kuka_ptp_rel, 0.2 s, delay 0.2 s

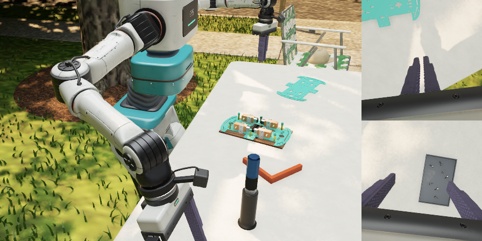R joints 123 104 -127 69 -86 67 -28, 331 -729 86, 31 -3 -95, -12 -99 -1, 118. L joints 47 81 -44 110 -94 95 -3, 380 431 149, 0 0 -100, -49 -87 0, 9. Torso joints 347. Base. Camera 451 -1186 658, -25 85 -47, 96 27 -1

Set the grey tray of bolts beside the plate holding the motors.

R: PTP_REL {A1 -0.10, A2 -1.93, A3 -3.84, A4 -4.24, A5 5.65, A6 -2.09, A7 -3.96}
L: PTP_REL {A1 0.33, A2 0.12, A3 -0.76, A4 0.03, A5 -0.04, A6 -0.46, A7 0.01}
L: GRIP(9.4)
SET_torso({t1 1.9})
